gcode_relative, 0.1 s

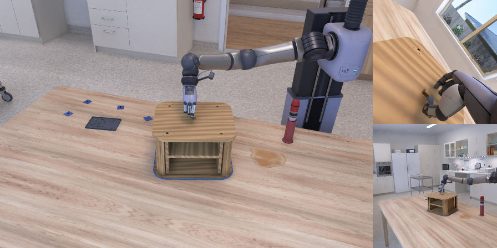R 271 -692 206, 1 3 -100, 98 -17 0, 12, tips 15 22 91, 14 57 92, 5 36 62, -8 34 55. Base. Camera 1371 -843 912, -82 10 -56, 11 99 1

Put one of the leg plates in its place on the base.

G91 G1 X0.6 Y-2.0 Z5.0
